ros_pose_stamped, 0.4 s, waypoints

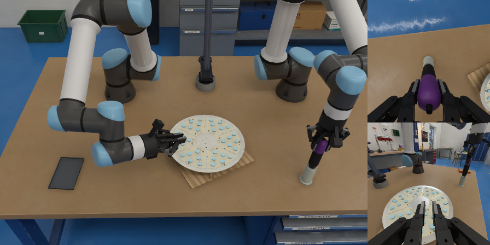R 536 -139 194, -48 84 -27, 87 50 1, 14. L 580 345 202, 1 -1 -100, -11 -99 0, 35. Camera 1305 -138 1034, -71 2 -70, 2 100 0
right_pose: {position: {x: 0.5358, y: -0.1390, z: 0.1941}, orientation: {x: -0.398, y: -0.691, z: -0.304, w: 0.521}}
right_gripper: {position: 0.0140}
left_pose: {position: {x: 0.5796, y: 0.3450, z: 0.2021}, orientation: {x: 0.998, y: -0.056, z: 0.006, w: 0.003}}
left_gripper: {position: 0.0349}

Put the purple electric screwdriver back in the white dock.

right_pose: {position: {x: 0.5358, y: -0.1389, z: 0.1936}, orientation: {x: -0.398, y: -0.691, z: -0.304, w: 0.521}}
left_pose: {position: {x: 0.5803, y: 0.3439, z: 0.2006}, orientation: {x: 0.998, y: -0.059, z: 0.003, w: 0.006}}
left_gripper: {position: 0.0252}
